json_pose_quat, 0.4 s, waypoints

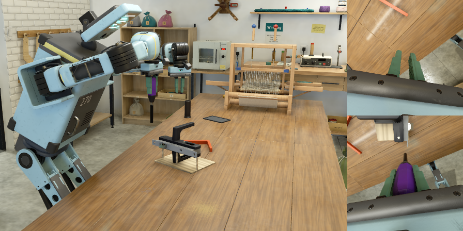R 392 28 319, 1 -1 -100, -26 -97 0, 33. L 440 339 268, 0 0 -100, -87 -50 0, 17. Base. Camera 907 -1612 637, -24 94 -24, 97 25 1
{"right": {"position": [0.392, 0.028, 0.319], "rotation": [0.003, 0.991, -0.132, 0.003], "gripper": 0.033}, "left": {"position": [0.440, 0.339, 0.268], "rotation": [0.001, -0.866, 0.501, 0.003], "gripper": 0.017}, "base": [0.000, 0.000, 0.000]}

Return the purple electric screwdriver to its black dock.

{"right": {"position": [0.392, 0.028, 0.320], "gripper": 0.000}, "left": {"position": [0.439, 0.340, 0.267], "rotation": [0.002, -0.866, 0.501, 0.002]}, "base": [0.000, 0.023, 0.000]}
